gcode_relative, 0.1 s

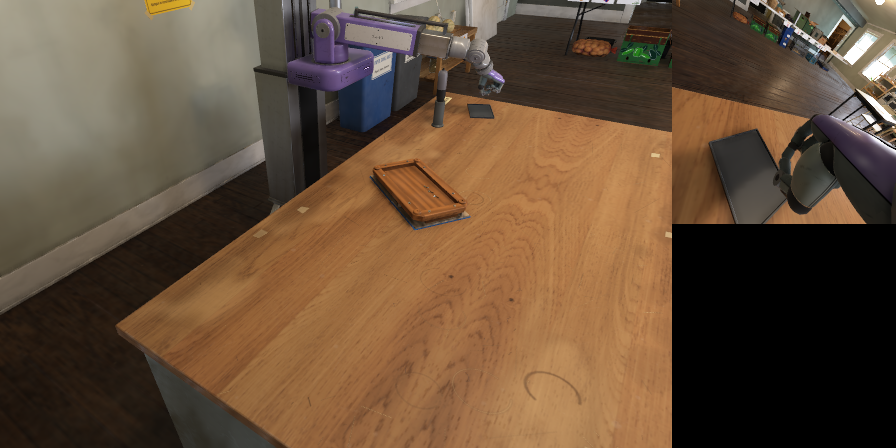R 621 280 74, -8 6 -99, 54 84 0, 0, tips 18 43 102, 20 54 102, 7 33 70, -8 29 64, -17 31 56. Base. Camera 1141 -1509 698, -48 66 -58, 82 57 -2

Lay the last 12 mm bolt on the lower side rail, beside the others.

G91 G1 X5.2 Y-18.0 Z11.9 A-0.1 B0.2 C-3.7 S0.2
